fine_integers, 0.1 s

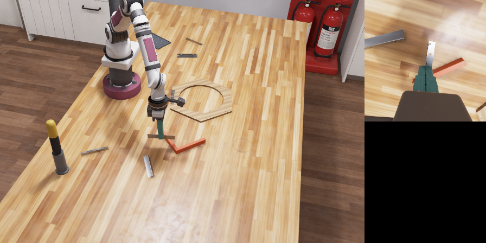R 278 -317 66, 6 -4 -100, -17 98 -5, 0. Camera 603 -1361 1107, -17 73 -66, 97 25 2
27844,-31695,6629,-2604,30706,-698,0

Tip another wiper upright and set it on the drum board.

31257,-27187,6619,-4600,30415,-250,0
